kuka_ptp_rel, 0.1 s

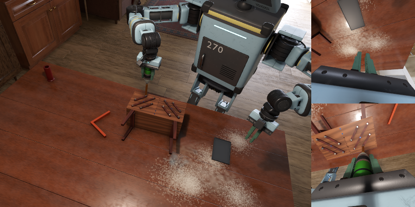R joints 93 48 -80 108 -92 97 39, 434 -235 298, -1 -1 -100, 35 -94 1, 37. L joints 104 74 -104 127 -109 67 -133, 406 328 252, 34 -5 -94, 17 98 1, 12. Torso joints 512. Base. Camera 1143 270 1019, -59 -36 -73, -60 79 9

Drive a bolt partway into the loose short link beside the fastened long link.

R: PTP_REL {A1 -0.05, A2 0.00, A3 -0.03, A4 0.01, A5 -0.06, A6 -0.06, A7 0.00}
R: GRIP(0.0)
